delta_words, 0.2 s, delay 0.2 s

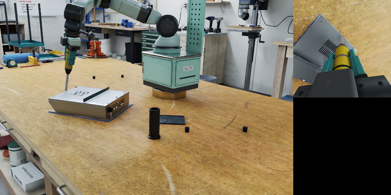R -356 225 1337, -22 95 23, -54 -32 78, 35. Camera 1217, 0 29 96, 100 -1 0

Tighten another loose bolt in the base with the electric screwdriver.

R left 15 up 5 away 16 tipnear 6 tipright 5 close 10
